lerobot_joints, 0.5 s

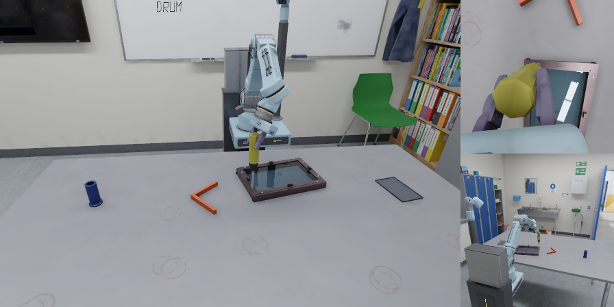R joints 2 35 -2 80 -49 61 -116, 681 -117 981, 24 -45 -86, -91 -41 -4, 34. Torso joints 431. Base. Camera 1552 -289 1414, -87 10 -48, 11 99 0
{"j1.pos": 2.0, "j2.pos": 35.4, "j3.pos": -1.6, "j4.pos": 80.0, "j5.pos": -48.8, "j6.pos": 61.2, "j7.pos": -116.4, "grip.pos": 47, "t1.pos": 430.6, "forward.pos": 0.0, "left.pos": 0.0, "turn_left.pos": 0.0}

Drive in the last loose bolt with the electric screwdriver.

{"j1.pos": 2.0, "j2.pos": 35.4, "j3.pos": -1.7, "j4.pos": 80.5, "j5.pos": -48.8, "j6.pos": 60.4, "j7.pos": -115.7, "grip.pos": 34, "t1.pos": 430.7, "forward.pos": 0.0, "left.pos": 0.0, "turn_left.pos": 0.0}
